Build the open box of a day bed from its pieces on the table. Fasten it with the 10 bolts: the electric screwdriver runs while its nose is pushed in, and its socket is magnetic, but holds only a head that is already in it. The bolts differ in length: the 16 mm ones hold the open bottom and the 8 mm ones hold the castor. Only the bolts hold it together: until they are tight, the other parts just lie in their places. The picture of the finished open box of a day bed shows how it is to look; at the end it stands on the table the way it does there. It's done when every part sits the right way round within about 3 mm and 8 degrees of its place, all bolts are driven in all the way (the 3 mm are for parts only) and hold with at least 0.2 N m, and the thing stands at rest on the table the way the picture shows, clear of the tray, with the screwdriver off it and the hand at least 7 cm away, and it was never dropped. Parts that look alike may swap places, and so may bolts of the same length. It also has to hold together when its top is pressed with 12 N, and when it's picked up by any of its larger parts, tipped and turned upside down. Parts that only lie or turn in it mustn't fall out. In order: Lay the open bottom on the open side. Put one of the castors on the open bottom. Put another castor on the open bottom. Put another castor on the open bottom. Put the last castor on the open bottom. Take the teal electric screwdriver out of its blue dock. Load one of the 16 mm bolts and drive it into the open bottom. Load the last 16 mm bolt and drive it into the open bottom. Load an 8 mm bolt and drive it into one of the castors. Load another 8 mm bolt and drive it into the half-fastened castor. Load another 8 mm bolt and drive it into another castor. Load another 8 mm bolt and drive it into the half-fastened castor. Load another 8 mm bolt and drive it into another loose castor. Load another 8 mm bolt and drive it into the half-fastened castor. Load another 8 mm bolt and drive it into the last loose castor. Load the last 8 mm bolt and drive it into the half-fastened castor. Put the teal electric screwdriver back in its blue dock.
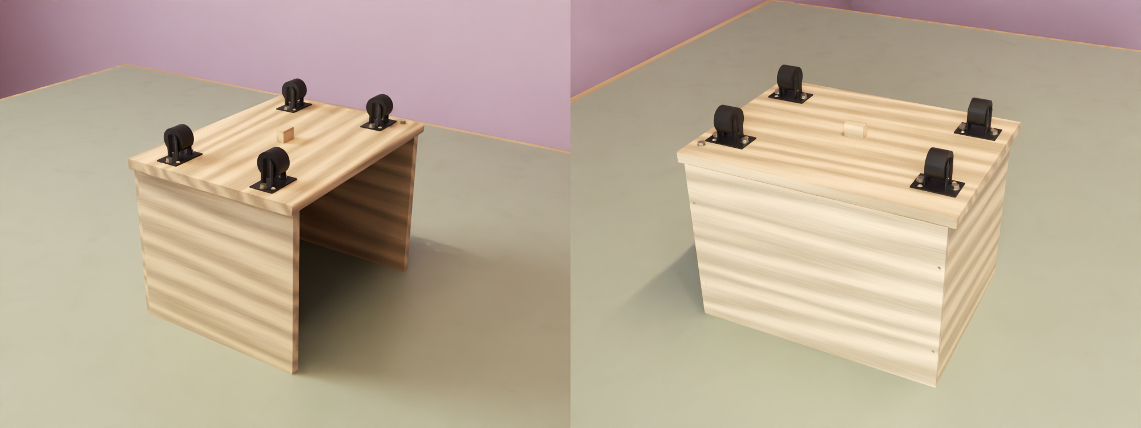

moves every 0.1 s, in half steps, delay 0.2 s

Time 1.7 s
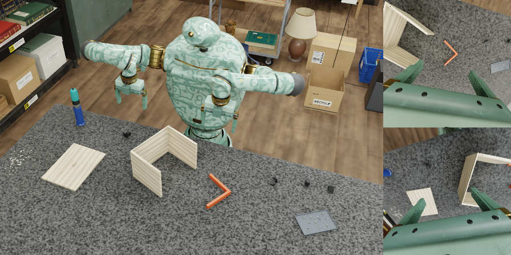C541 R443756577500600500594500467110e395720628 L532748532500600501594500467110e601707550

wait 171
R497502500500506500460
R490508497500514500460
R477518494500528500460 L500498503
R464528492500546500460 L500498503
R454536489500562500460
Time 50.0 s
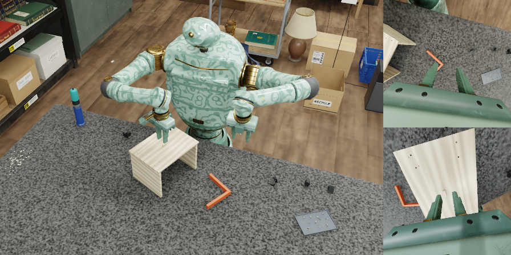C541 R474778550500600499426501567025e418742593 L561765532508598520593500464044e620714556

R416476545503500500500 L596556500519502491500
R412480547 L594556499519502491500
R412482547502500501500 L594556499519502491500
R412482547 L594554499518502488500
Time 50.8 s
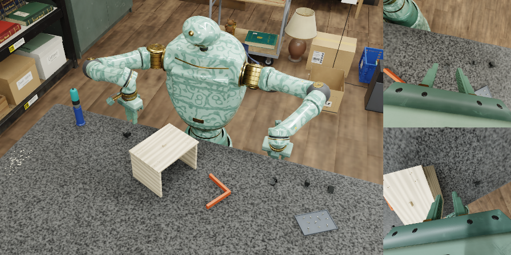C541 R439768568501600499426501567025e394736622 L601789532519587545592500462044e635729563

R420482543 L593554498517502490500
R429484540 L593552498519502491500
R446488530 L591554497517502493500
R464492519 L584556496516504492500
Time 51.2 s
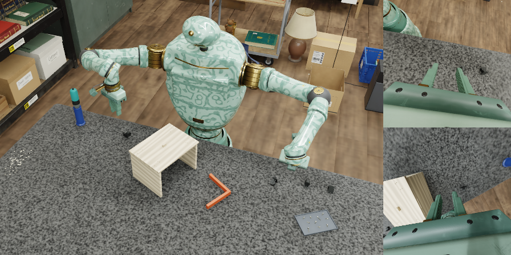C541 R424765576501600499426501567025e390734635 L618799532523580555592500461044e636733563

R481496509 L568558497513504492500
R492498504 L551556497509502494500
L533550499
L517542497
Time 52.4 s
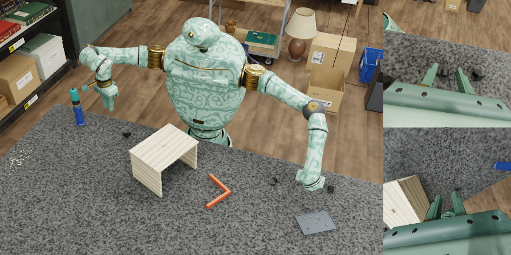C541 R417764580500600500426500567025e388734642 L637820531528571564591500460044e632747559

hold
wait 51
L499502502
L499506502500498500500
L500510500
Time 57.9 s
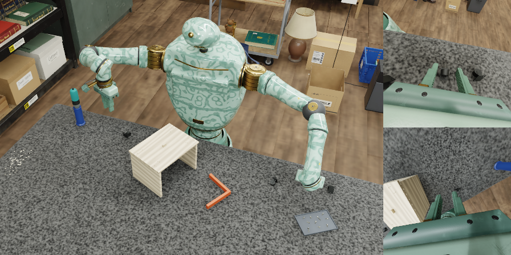C541 R417764580500600500426500567025e388734642 L637820531528571564591500460044e632747559

L500518500500496500500
L499524502500494500500
L499524502500494500500
L500522500500494500500
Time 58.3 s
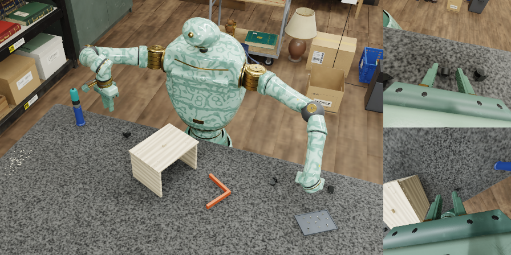C541 R417764580500600500426500567025e388734642 L637824532526571565593500462044e631749557

L500516500
L499512502500498500500
hold
L500500500
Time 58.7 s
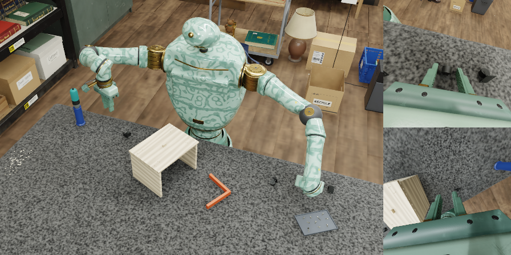C541 R417764580500600500426500567025e388734642 L637828532525571566594500465044e629751556

L500498500500500500460
L500498500500500500460
L500500500500500500463
hold
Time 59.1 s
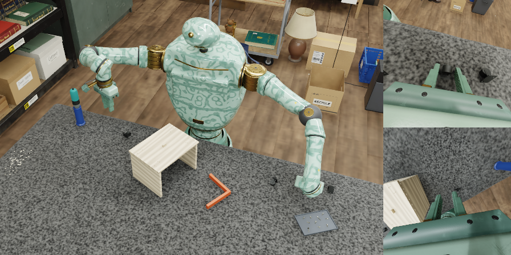C541 R417764580500600500426500567025e388734642 L637828531524570567594500465021e629751556

hold
L500498503
hold
hold
hold
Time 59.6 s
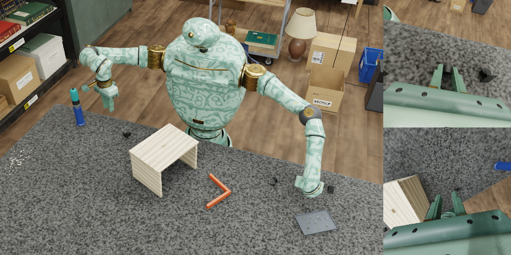C541 R417764580500600500426500567025e388734642 L637828532524571567594500465022e629751556

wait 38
L500498500
L500492500
L499482502
L493468503499502502500
L483456500499506509500
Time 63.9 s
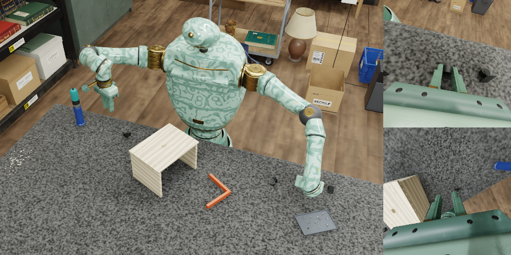C541 R417764580500600500426500567025e388734642 L637826532525571566594500465022e630750556

L462454498498514520500
L442458498495524531500
L421462497492536541500
L405468496489544549500
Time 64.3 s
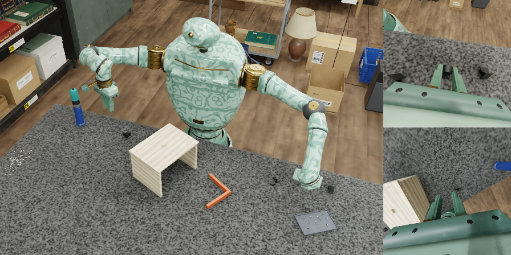C541 R417764580500600500426500567025e388734642 L629817531522576562589511455022e634745560

L395472496487548552500
L394474497487552552500
L392474496484554550500
L390474495482554546500
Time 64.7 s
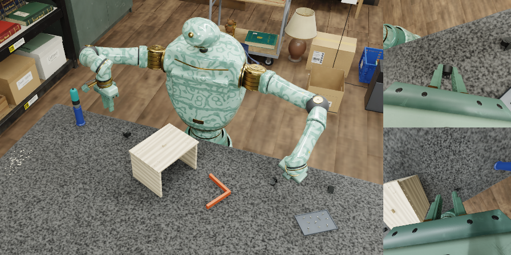C541 R417764580500600500426500567025e388734642 L608811530512587548560533427022e637743563

L390472495480558545500
L391470493477560542500
L391470493474560540500
L391470493474560536500
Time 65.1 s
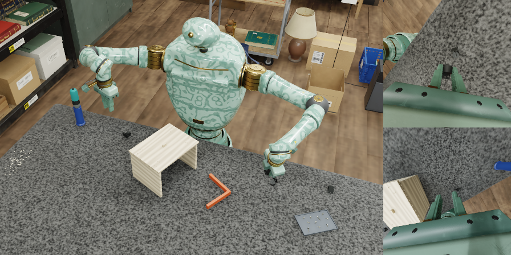C541 R417764580500600500426500567025e388734642 L586805528500595532513532406022e636743562

L393470495472560532500
L393470495469562529500
L390470495466564527500
L390470495465562524500e464498472
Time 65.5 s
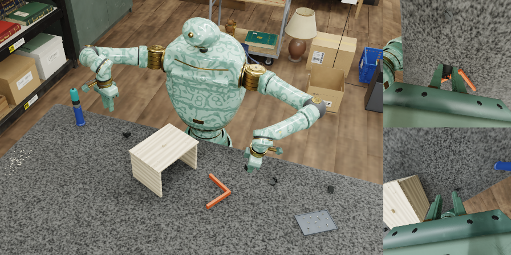C541 R417764580500600500426500567025e388734642 L563799527488598514465510407022e631744557

L391468493462562522500
L391468493460562518500
L391472493458562514500
L390470492456560510500
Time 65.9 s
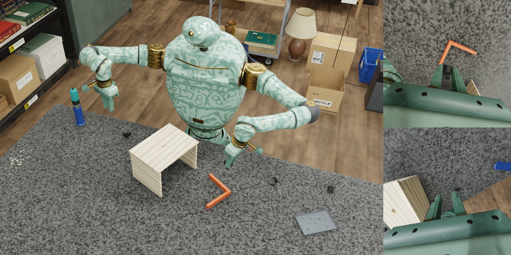C541 R417764580500600500426500567025e388733642 L544793525478598498432484428022e625743552

L389468494455560507500
L392466496452560505500
L392468496450558501500
L390468495450556498500
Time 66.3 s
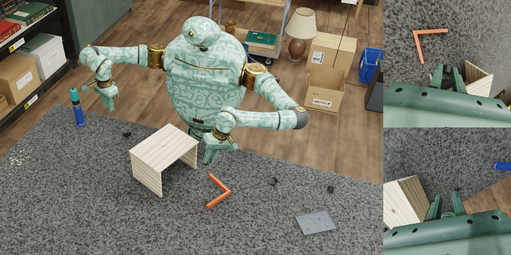C541 R417764580500600500426500567025e388733642 L518786523467592478410462479022e608745543

L391468493449554495500
L393468495447552491500
L392466496444552489500e409494486
L393470495445550488500
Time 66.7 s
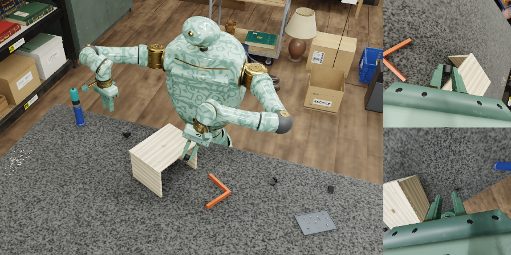C541 R417764580500600500426500567025e388733642 L496779521458582461410468528022e590745538

L405482496451542487500
L419496496457534488500
L442514498469524492500
L463528500481514496500
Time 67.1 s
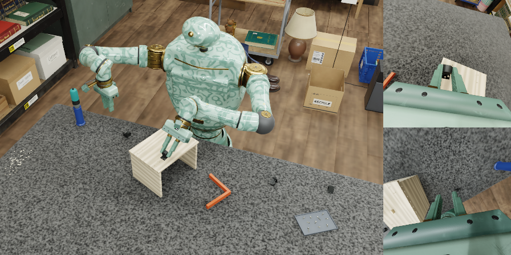C541 R417764580500600500426500567025e388734642 L476775520452571448422493562022e574745537

L483534500491506499500
L494532501
L499524502
L500516500
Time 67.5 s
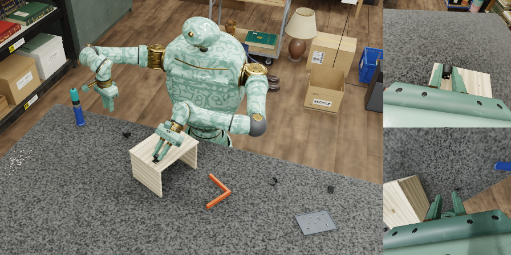C541 R417764580500600500426500567025e388734642 L471781520450567445426500567022e570749538

L500508500
hold
hold
hold
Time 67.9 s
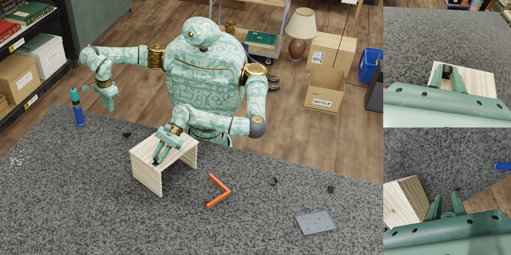C541 R417764580500600500426500567025e388734642 L471784520450567445426500567022e570751538

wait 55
L502500501501500498500
L502502501504500498500
L500504503505500496500
L500504503505500496500
L500504503504500498500
L502504501
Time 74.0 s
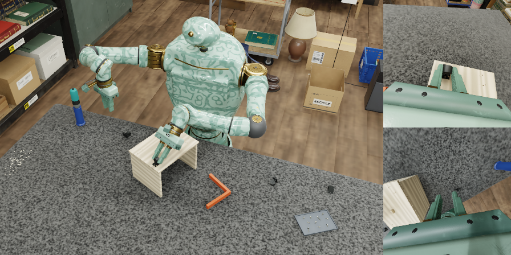C541 R417764580500600500426500567025e388734642 L471784520451569447426500567022e569750538

L502504501
hold
hold
hold
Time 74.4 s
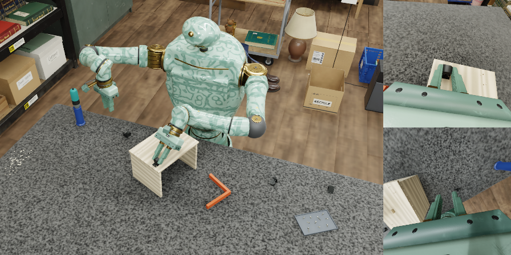C541 R417764580500600500426500567025e388734642 L471785520452570448426499567022e569751538

hold
hold
hold
hold
hold
hold
hold
hold
hold
hold
hold
hold
hold
hold
hold
hold
hold
hold
hold
hold
hold
hold
hold
hold
hold
hold
hold
hold
hold
hold
hold
hold
hold
hold
hold
hold
hold
hold
hold
hold
hold
hold
hold
hold
hold
hold
hold
hold
hold
hold
hold
hold
hold
hold
hold
L500500500
L500502500
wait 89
L500502500500500500521
hold
hold
hold
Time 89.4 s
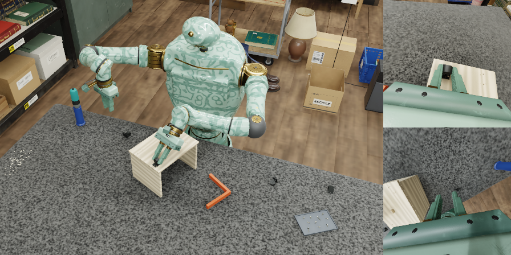C541 R417764580500600500426500567025e388734642 L471786520452570448426499567042e569751538

hold
L500494503
L500486503
L502474501
L507462500501500498504
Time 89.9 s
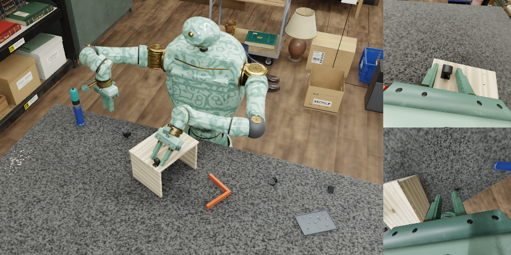C541 R417764580500600500426500567025e388734642 L471785520452570448426499567043e569750538

L522454501504500495500
L540450502507500493500
L563454506514500488500
L583462508517500483500
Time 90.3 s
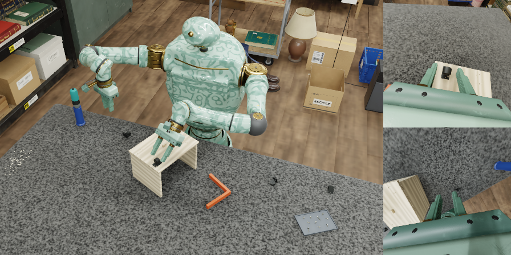C541 R417764580500600500426500567025e388734642 L473779520453572449426499567047e570746537

L597472508520502480500
L605484509522500479503
L609498509524500478500
L606512510524500478494
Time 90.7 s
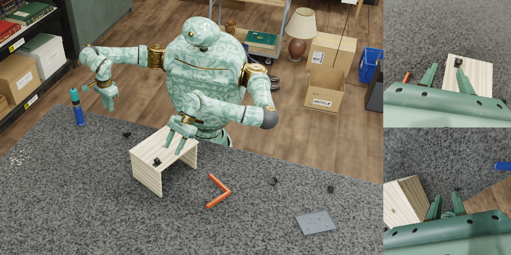C541 R417764580500600500426500567025e388734642 L492770522462583459426500568047e586736538

L605524509524500478500
L605534509524500478500
L606540510524500478500
L605544509524500478500
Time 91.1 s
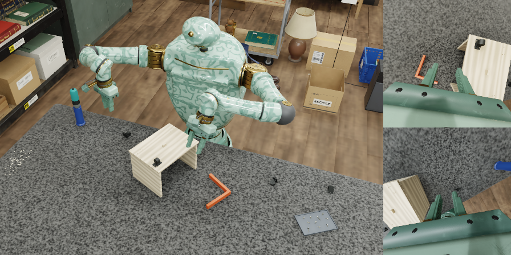C541 R417764580500600500426500567025e388734642 L514773524475593473426499568044e601734541

L605546509525500476500
L602546509524500478500
L602548509524500478500
L601548511524500478500
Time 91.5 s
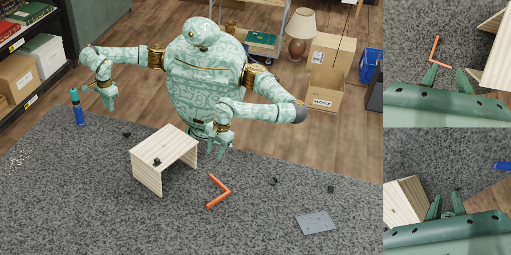C541 R417764580500600500426500567025e388734642 L535782526489599489427499568044e613737546

L601550511524500478500
L602550509522500476500
L603548510522500476500
L602548512524502478500
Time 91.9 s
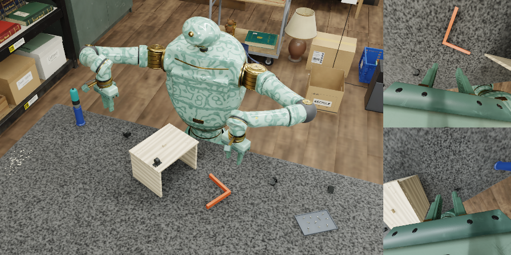C541 R417764580500600500426500567025e388734642 L556792528504600506427499568044e622740551

L602548512524500478500
L602546509524500478500
L597546508522500479500
L590548508521502478500
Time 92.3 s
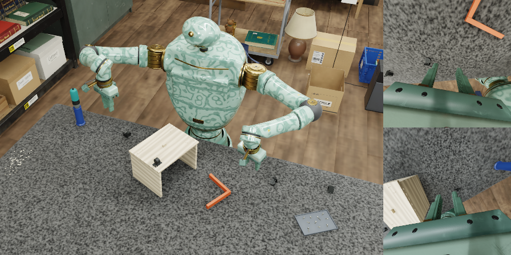C541 R417764580500600500426500567025e388734642 L577802530519596522427499568044e629744556

L579550507518500481500
L558550505512500487500
L539548504506500492500
L520542502502500497500
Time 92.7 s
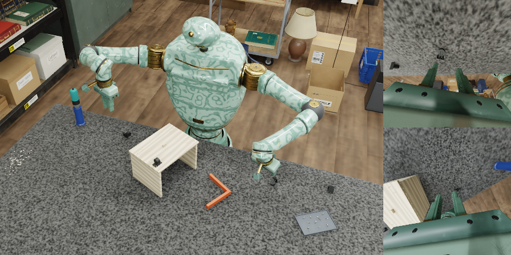C541 R417764580500600500426500567025e388734642 L595812532531588536427499568044e631748558

L509532501501500498500
L504522501
L502512501
hold
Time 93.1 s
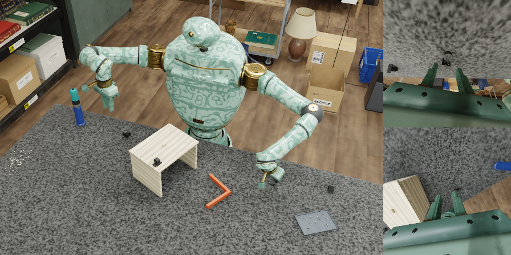C541 R417764580500600500426500567025e388734642 L599820532534586538427499568044e631751558

L499500502
L500500500
L500500500
hold
hold
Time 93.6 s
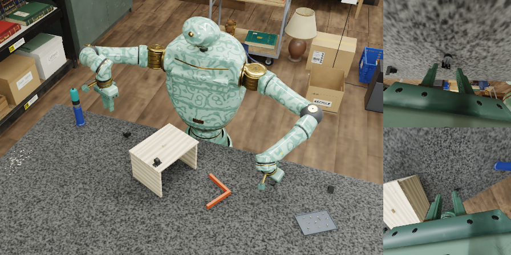C541 R417764580500600500426500567025e388734642 L599822532534586537427499568044e631751558

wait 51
L500500500
L500504500500502500500
L500512500
L503520500500502500500e495502496
L503524500500502500500
L501522498
